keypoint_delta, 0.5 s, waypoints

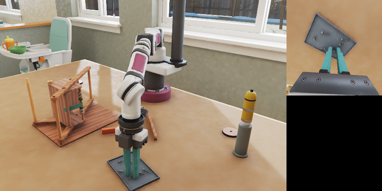R -34 484 566, -1 100 -6, 88 -2 -48, 14. Camera 1261, 0 40 92, 100 0 0

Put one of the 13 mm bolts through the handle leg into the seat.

R500500500512500493488501507
